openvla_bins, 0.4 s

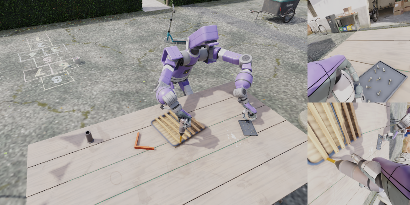R 190 172 1158, 11 98 -16, 80 0 60, 0, tips 70 93 79, 21 44 91, 5 40 77, -13 44 51. L 700 134 1432, -9 91 40, -94 -22 28, 5, tips 18 -33 107, 18 -61 108, 7 -44 74, -10 -40 66. Base. Camera 1063, -1 -76 -64

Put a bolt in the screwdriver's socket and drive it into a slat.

128 130 129 128 128 128 0 128 128 128 128 128 128 128 128 128 128 128 128 128 128 128 128 128 128 13 128 128 128 128 128 128 128 128 128 128 128 128 128 128 128
